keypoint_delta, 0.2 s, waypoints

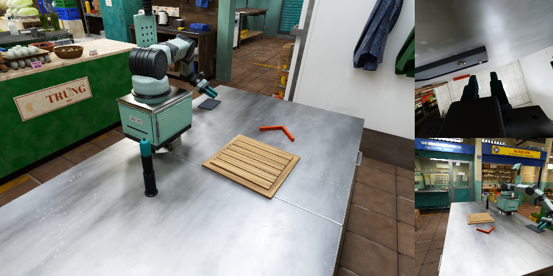R 61 603 1481, 81 47 -35, 45 -12 89, 25. Camera 649, 1 53 85, 100 -2 0

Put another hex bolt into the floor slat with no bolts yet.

R504505500504500510492504487
